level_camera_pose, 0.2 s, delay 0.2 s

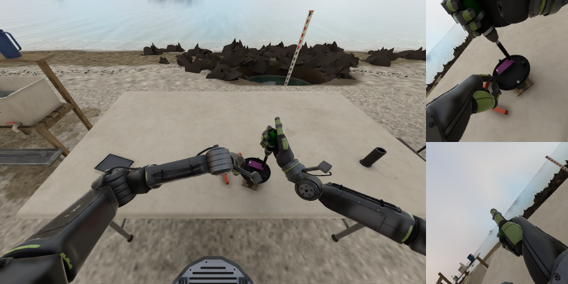R 149 346 379, -93 -20 32, 36 -22 91, 0, tips 67 95 80, 22 47 83, 5 36 71, -11 35 70, -28 43 74. L 82 518 331, 0 100 0, -50 0 -87, 0, tips 32 -77 94, 29 -110 121, 6 -40 64, -10 -38 59, -22 -38 55. Base. Head 0 45. Camera 591, 0 71 71, 100 0 0
R537586345407480532536478591000t500500500i500500500m500500500r500500500l500500500 L520629333500600500450500413000t500500500i500500500m500500500r500500500l500500500 B500500500 E500500

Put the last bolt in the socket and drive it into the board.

R537587345407480532536479591000t497501500i500499498m500501497r500501497l500500499 L520629333500600500450500413001t501499499i499500500m500499500
